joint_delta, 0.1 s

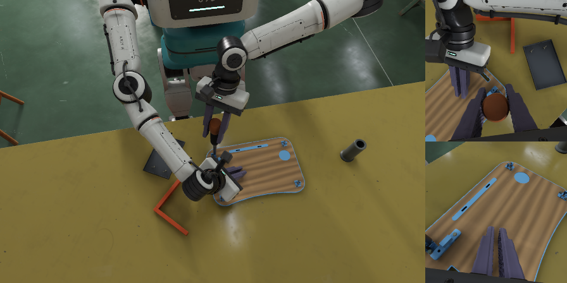R joints 74 1 -88 31 -59 80 -98, 527 48 27, -32 56 -76, 86 50 0, 8. L joints 115 16 -109 107 -88 60 -124, 451 -31 172, 29 -21 -93, -58 -82 0, 34. Torso joints 310. Base. Camera 806 -93 871, -43 7 -90, 16 99 0

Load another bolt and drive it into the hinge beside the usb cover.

R497497499494499499498501 L499504501501503499495490 B500500500
